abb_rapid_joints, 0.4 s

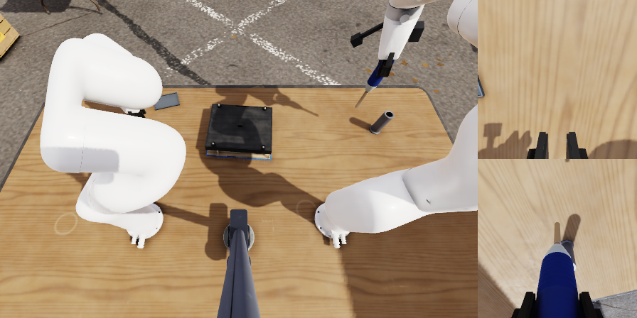R joints 19 -11 -25 112 -19 82 -71, 464 -447 322, -9 -25 -97, 94 -34 0, 36. L joints -77 -40 67 143 42 62 -123, 421 364 152, 1 0 -100, -100 -10 -1, 15. Head 0 63. Camera -97 0 788, 45 0 -89, 0 -100 0
T_ROB_R: MoveAbsJ [19.3,-10.7,-24.6,112.2,-19.2,82.2,-71.4], vmax, fine, tool0;
T_ROB_R: g_MoveTo 36.2;
T_ROB_L: MoveAbsJ [-77.4,-40.0,67.3,143.1,42.1,62.2,-123.3], vmax, fine, tool0;
T_ROB_L: g_MoveTo 15.3;
Set_head [-0.1,63.0];

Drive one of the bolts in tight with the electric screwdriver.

T_ROB_R: MoveAbsJ [24.4,-9.6,-17.4,112.8,-17.3,82.2,-66.0], vmax, fine, tool0;
T_ROB_R: g_MoveTo 0.2;
Set_head [-0.2,63.0];
